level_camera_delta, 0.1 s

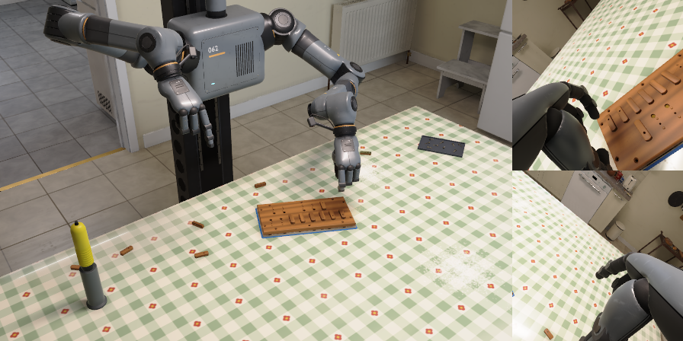R -158 604 1087, 0 100 0, 58 0 -81, 71, tips 17 -13 122, 29 105 124, 6 44 75, -13 40 67. L 226 859 1239, 1 100 2, -11 -2 99, 26, tips 17 -17 108, 27 -75 109, 6 -44 74, -13 -40 66. Base. Camera 950, -1 55 84, 100 2 0

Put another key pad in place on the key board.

R500500500500500500501t500500500i500500500m500500500r500500501 L519497545500530501501t500500500i500500500m500500499r500500500 B500500500
